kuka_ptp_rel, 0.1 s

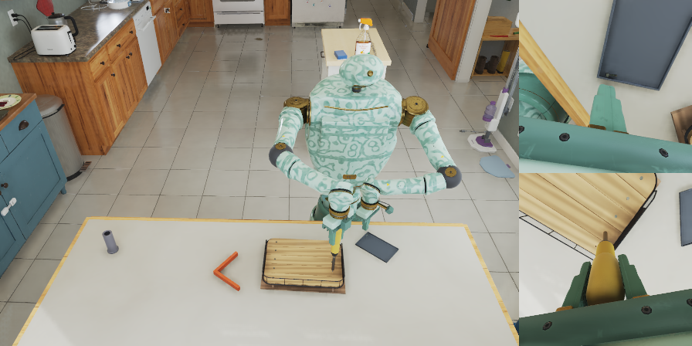R joints 95 15 -88 65 122 -109 39, 587 -94 215, 0 0 -100, -71 70 0, 34. L joints 72 24 -100 113 89 -98 -7, 346 58 40, 1 0 -100, 77 -64 1, 0. Torso joints 321. Base. Camera 1642 -248 1305, -79 -8 -60, -7 100 -4

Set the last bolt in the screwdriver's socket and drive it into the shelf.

R: PTP_REL {A1 -0.34, A2 -0.02, A3 -0.01, A4 -0.06, A5 -0.41, A6 0.31, A7 -0.19}
R: GRIP(0.3)
